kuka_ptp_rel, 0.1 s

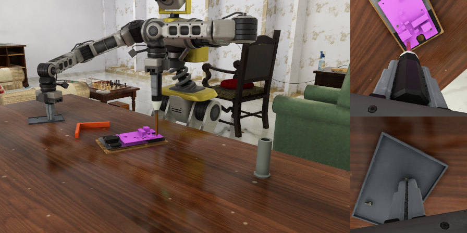R joints 56 48 -67 77 -111 82 -170, 493 -324 775, 0 0 -100, -28 96 0, 2. L joints 99 56 -97 122 -85 88 0, 366 205 954, -1 0 -100, -91 -42 1, 34. Torso joints 390. Base. Camera 1193 1008 1194, -73 -63 -28, -66 75 2

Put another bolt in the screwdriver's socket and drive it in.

R: PTP_REL {A1 0.32, A2 0.23, A3 0.12, A4 0.44, A5 0.18, A6 0.49, A7 0.16}
R: GRIP(0.0)
L: PTP_REL {A1 -0.16, A2 0.01, A3 -0.08, A4 0.00, A5 -0.18, A6 -0.13, A7 -0.01}
L: GRIP(1.1)
